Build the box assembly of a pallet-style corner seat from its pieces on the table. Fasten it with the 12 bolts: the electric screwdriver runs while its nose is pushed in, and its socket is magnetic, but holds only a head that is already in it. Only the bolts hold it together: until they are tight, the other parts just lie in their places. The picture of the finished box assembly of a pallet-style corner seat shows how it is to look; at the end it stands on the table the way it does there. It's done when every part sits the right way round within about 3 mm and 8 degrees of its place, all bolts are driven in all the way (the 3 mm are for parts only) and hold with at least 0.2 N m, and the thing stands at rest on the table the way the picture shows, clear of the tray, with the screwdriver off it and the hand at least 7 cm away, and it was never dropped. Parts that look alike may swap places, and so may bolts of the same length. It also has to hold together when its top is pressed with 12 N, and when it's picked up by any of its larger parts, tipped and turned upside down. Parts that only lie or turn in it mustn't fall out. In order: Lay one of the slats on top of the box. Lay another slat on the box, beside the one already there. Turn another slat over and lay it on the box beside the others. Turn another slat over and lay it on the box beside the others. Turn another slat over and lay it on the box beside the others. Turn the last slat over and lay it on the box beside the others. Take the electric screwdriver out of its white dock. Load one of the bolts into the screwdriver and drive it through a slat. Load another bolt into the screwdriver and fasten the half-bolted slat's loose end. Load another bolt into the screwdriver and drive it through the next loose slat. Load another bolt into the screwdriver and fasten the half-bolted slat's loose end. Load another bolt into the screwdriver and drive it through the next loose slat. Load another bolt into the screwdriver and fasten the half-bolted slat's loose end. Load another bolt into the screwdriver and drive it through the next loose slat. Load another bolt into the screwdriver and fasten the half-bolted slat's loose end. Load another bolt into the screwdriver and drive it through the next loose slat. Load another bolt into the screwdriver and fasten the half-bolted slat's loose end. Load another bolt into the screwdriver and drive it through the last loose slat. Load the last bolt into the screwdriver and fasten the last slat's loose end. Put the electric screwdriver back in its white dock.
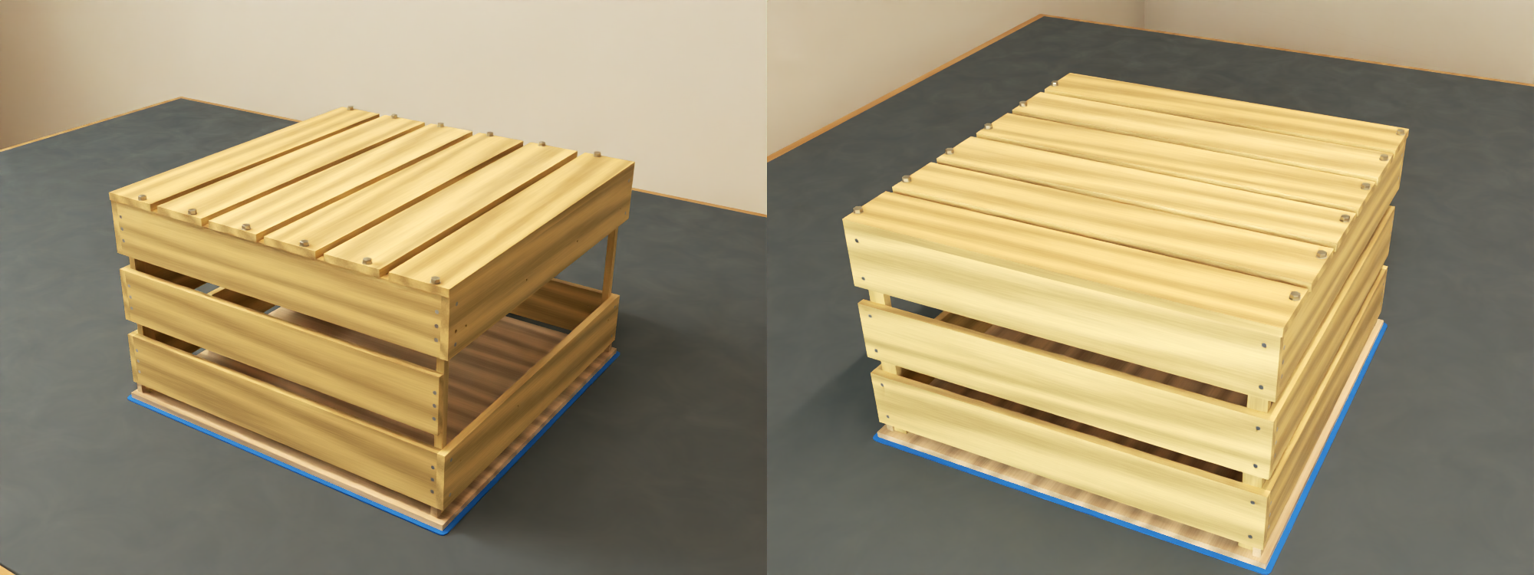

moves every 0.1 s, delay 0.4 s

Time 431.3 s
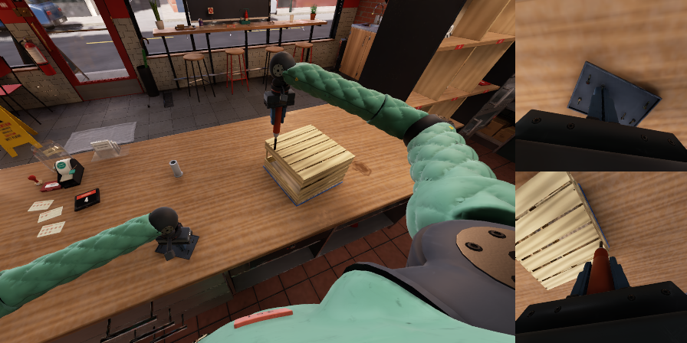C547 R520610424500600500404500471031e629583365 L425692323500600500400500497002e329620243 E479546

R499495499 L505489504500499500500
R499492498 L510482512500496499500
R499489498 L516476519500492497500
R500487498e495494504 L524474526499487495500
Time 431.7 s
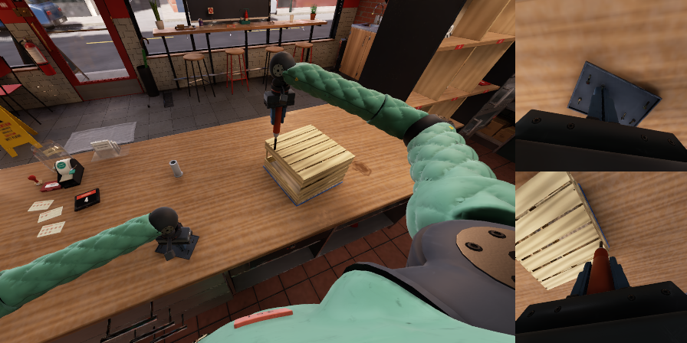C547 R520610424500600500404500471031e629583365 L425692323500600500400500497002e329620243 E479546

R500489497e497491504 L530474532499483493500
R502491495500501501500e501490502 L533474537498480491500
R504493493500501502500 L533477536497479491500e523513533
R506494489500502504500e510496494 L535476538496478491500
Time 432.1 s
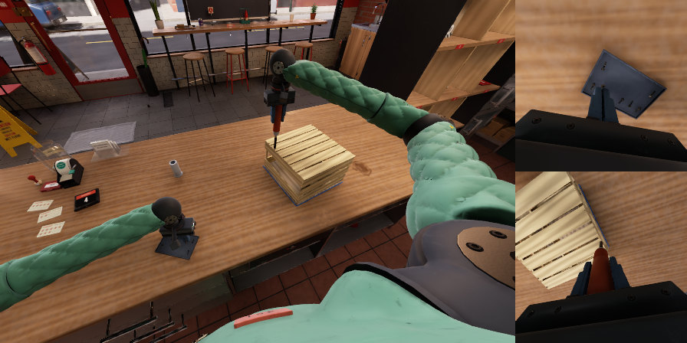C547 R520608424500600500404500471031e628583365 L430685329503600500401503488002e331620248 E479546

R507495486500503507500 L535478537496478491500
R509497483500505511500 L534478537496478491500
R510498481500506515500e527509476 L534478538495478491500
R510500480500508518500 L535478538493478491500
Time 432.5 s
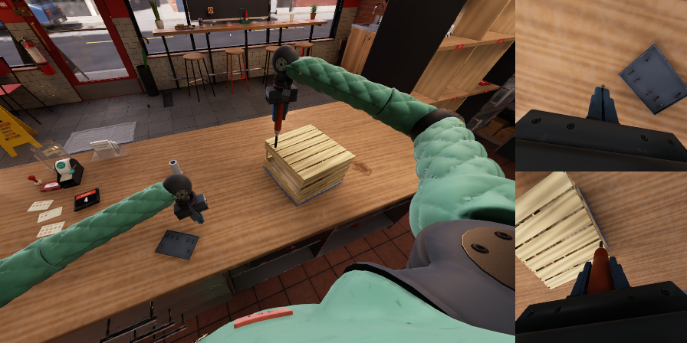C547 R521606422498600500404498472031e631578364 L445674345515599498410513459002e340625261 E479546

R509501480499509520500 L535479538493479491500
R508502480498509522500 L535480537492480491500e535508532
R507502480498509523500 L536480538491479490500
R507503481497509522500 L536479538491479491500
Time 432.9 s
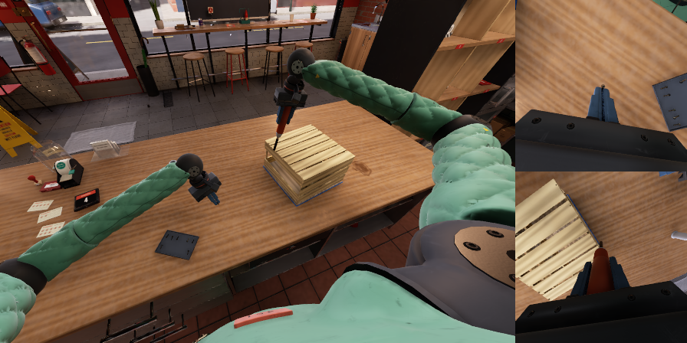C547 R525606415480598500404480480031e642578356 L459665362529596498430519431002e352631274 E479546

R506504482497508520500 L535479536491480491500
R505505484497506516500 L535480535490481492500
R504506486498505513500 L533482532490482492500
R502505489498503510500 L531484528491485493500e535498525
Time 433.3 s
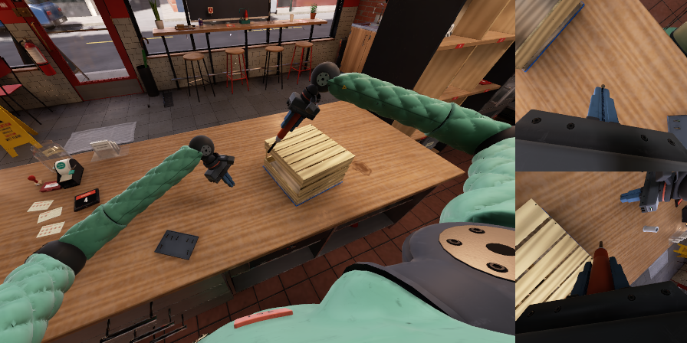C547 R528607408450587502413451493031e658576339 L474657379542590496457516411002e365634288 E479546

R501504491499502507500 L527487523493489495500
R500502493 L520489517496493497500
R499501495 L515491511498496498500
L509493506
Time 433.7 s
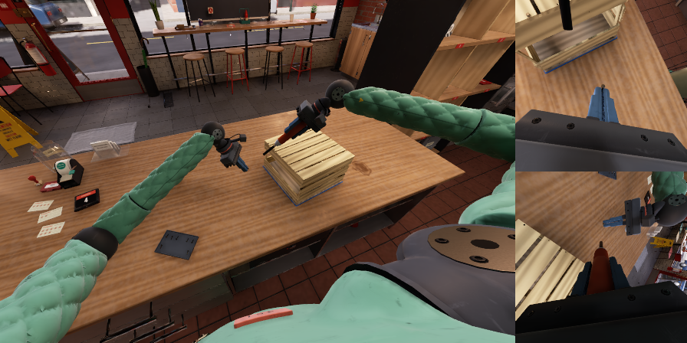C547 R529610402432574504426432503031e668570326 L488649394554584496484505401002e381636299 E479546

L505496502
R500498498 L501498500
hold
hold
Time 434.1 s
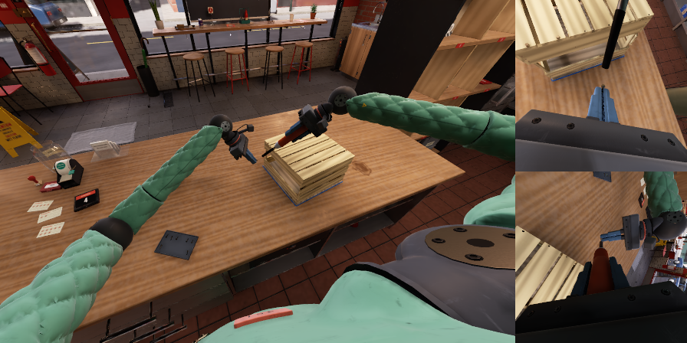C547 R529612400430571504429430504031e671568322 L497645401558581495493499400002e390634305 E479546

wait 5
R499497499500500501500
hold
hold
R500498498
hold
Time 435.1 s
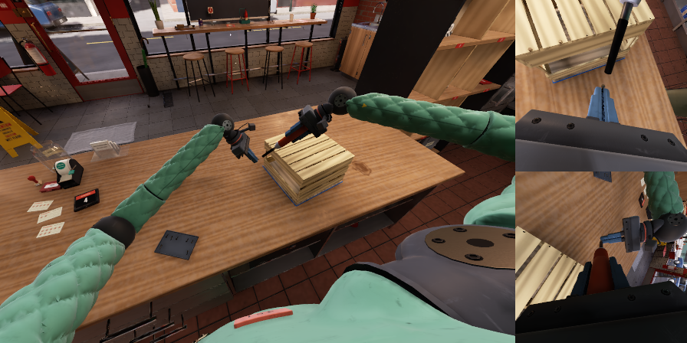C547 R530612400430571504429430504031e671568322 L498645402558582496493499400002e391634307 E479546

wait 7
L501497498
L503494498
L505492498
L507491498
L507491498
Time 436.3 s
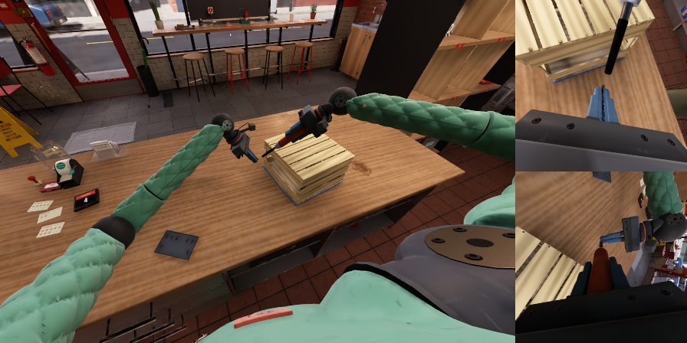C547 R530612400429571504430429504031e671568322 L498645402558582496493499400002e391634307 E479546

L505493498
L503494498
L502495498
L502495498
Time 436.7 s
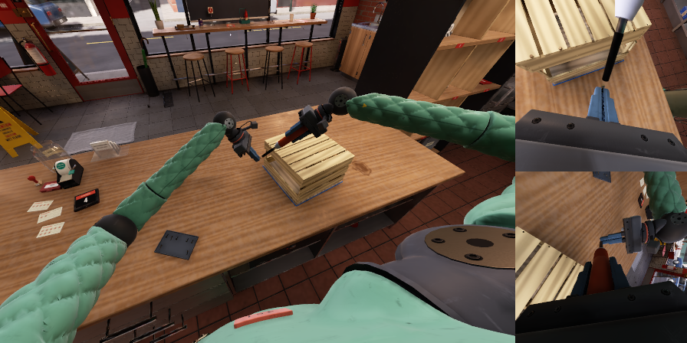C547 R530612400429571504430429504031e671568322 L500642402558582496493499400002e392633308 E479546

L503495499
L503494499
L504493498
L504493498
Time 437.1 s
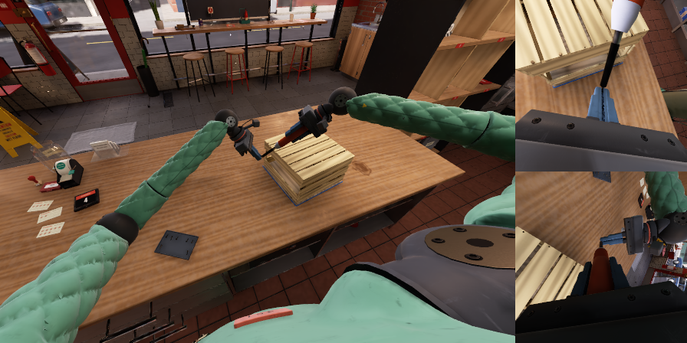C547 R530612400429571504429429504031e671568322 L502641402558582496493499400002e393633309 E479546

L504494497
hold
L501495498
L501495499
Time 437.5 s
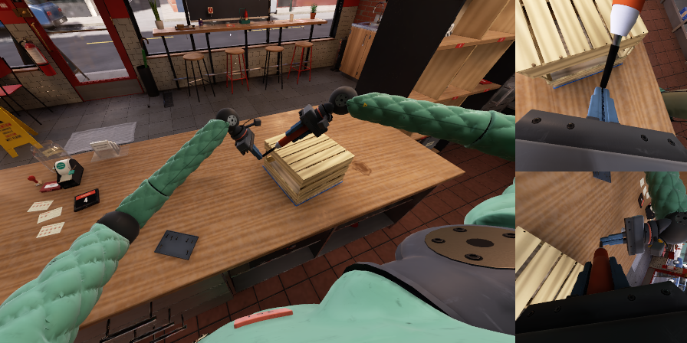C547 R530612400429571504429429504031e671567322 L503640402557582496494499400002e394632310 E479546

L501495500
L502496500
hold
L503496498
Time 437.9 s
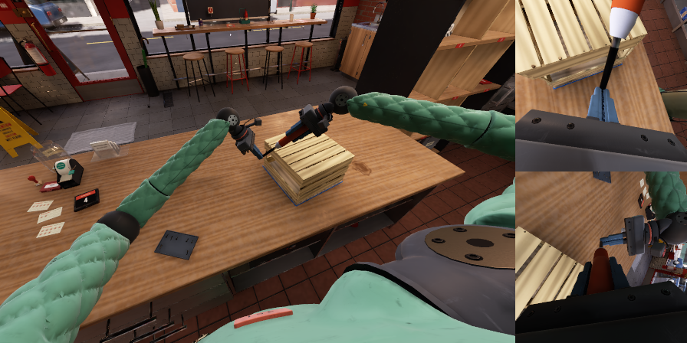C547 R530612400429571504430429504031e671567322 L503639401557582496494499400002e394632310 E479546

hold
L502497497
L499498498
L498498499
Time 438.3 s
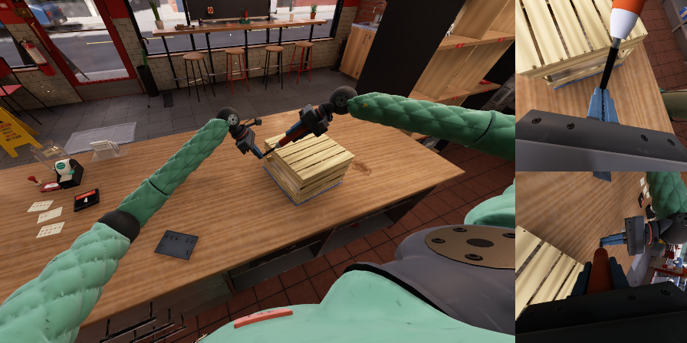C547 R530612400429571504429429504031e671567322 L503639402557582495493499400002e395632310 E479546

L498498499
L499499498
hold
L499498499
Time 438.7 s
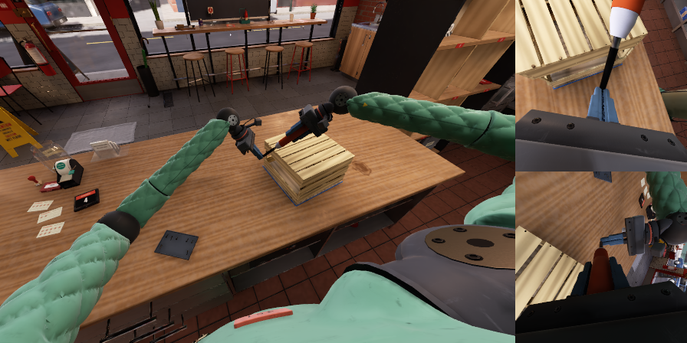C547 R530612400430571504429430504031e671568322 L503639402557582496493499400001e394632310 E479546

hold
hold
hold
hold
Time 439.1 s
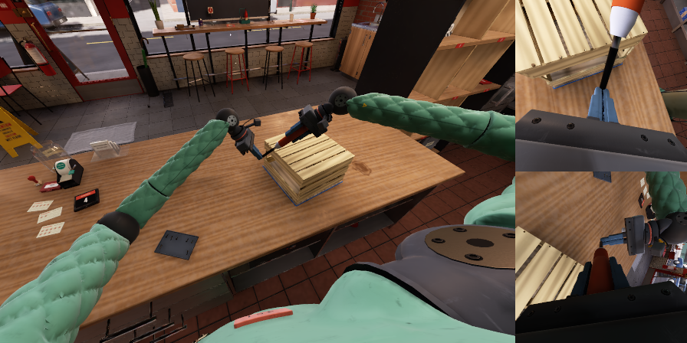C547 R530612400430571504429429504031e671568322 L503640402557582496493499400001e394632309 E479546

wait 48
L500499498500500500516
hold
hold
L500498499
hold
hold
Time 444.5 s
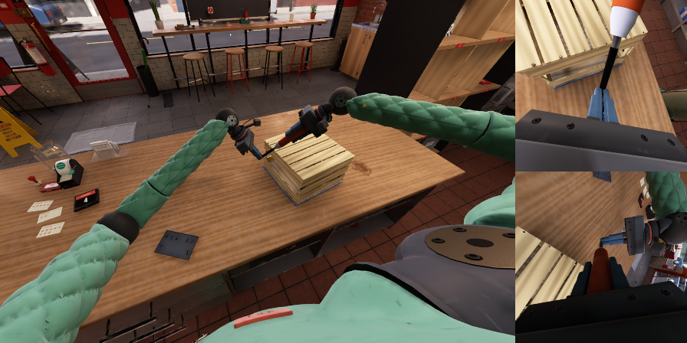C547 R530612400429571504429429504031e671568322 L503640402557582495493499400001e394632309 E479546

R500497498
R501496498 L497500498
R504493499 L494502497
R508491501 L490504495501501500500
R514490507500501498500 L485507491504505500500
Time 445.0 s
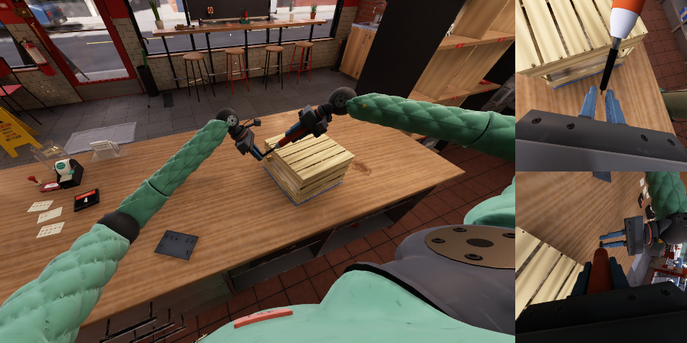C547 R529612400429571504430429504031e671568322 L503640402558582495493499400017e394632309 E479546

R520489514500500495500 L480509486507510501500
R526489522500500492500 L476511482512518502500
R532490528500499489500 L472511480517526503500
R536492532500499485500 L471511479520532503500e473493488
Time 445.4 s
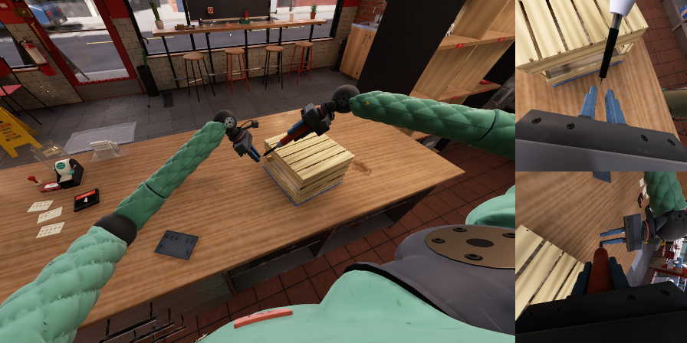C547 R531611400429571504430429504031e671566321 L500641401557582496493500400017e393633308 E479546

R538491535500499483500 L471511478522536503500
R539492537500499482500 L471510478523538504500
R539492538500498481500 L472510477522539504500
R539492539500498481500 L472510477522540504500
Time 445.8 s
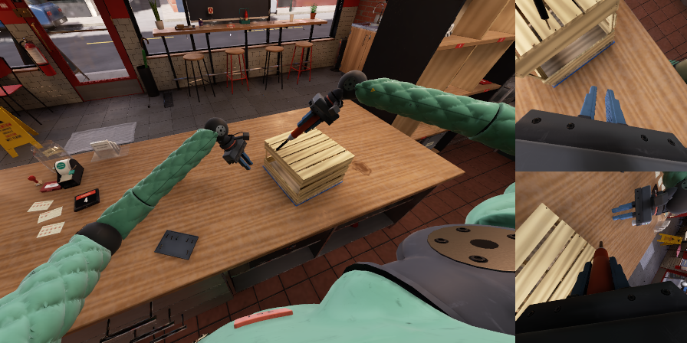C547 R545607411440580503420440503030e671566322 L490647393553585496462519409017e383634302 E479546

R538492539500499482500e476510531 L472511477520540504500
R538493538500499482500 L472511477519541504493
R536494535500498483500 L473511478518541504500e477487488
R532495531500498485500 L472511478518541504500
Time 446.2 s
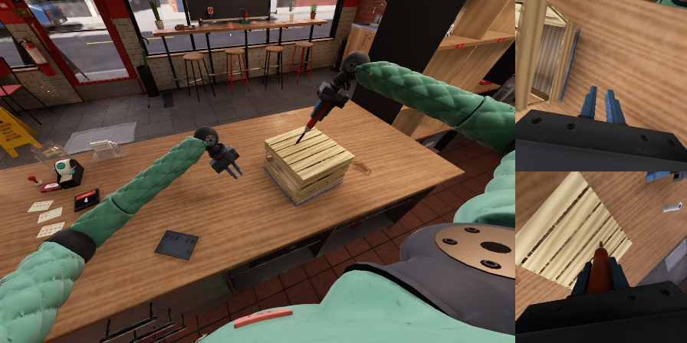C547 R561605428464593502407463501030e666570330 L478652384546589497421540454017e370631295 E479546

R528495528500499488500 L472511478517541504500
R522497522500500491500 L472512477516541504500
R516499516500500494500 L473511477515542505500
R510500509 L473510477514542505500
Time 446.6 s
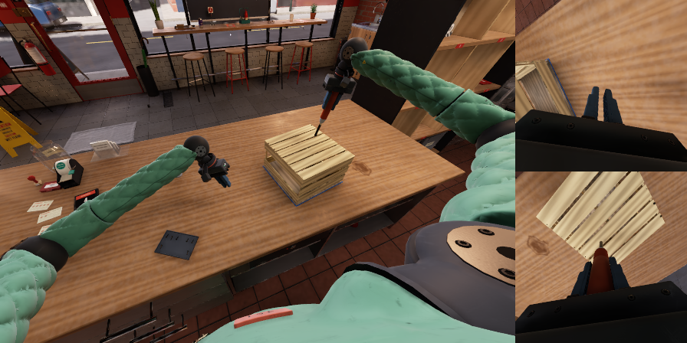C547 R578604444488599500401488499031e658572340 L466658374539592497410538520010e358627287 E479546

R506499505 L473510478513542505500
R502498502 L472511478512543504500e481484488
L472512478511544504500
L471512478511544505500
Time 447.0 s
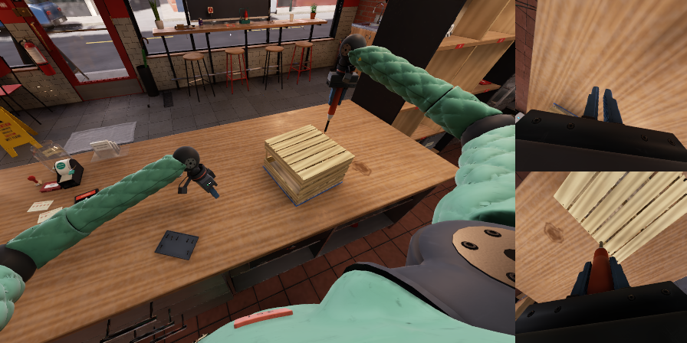C547 R587604453499600500400499499031e653573346 L455664364531595498439522576010e348621279 E479546

L471512478510543505500
L471512478509544505500
L472511479508543505500
L473511478507544505500
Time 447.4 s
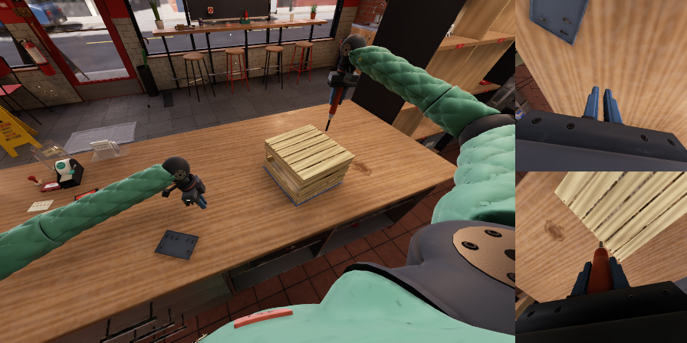C547 R588604455500600500400500499031e652573347 L443669356523597498496503600010e338614272 E479546

L472512477506545505500e487483488
L472512477504545506500
L472512478504544506500
L473514478503542505500
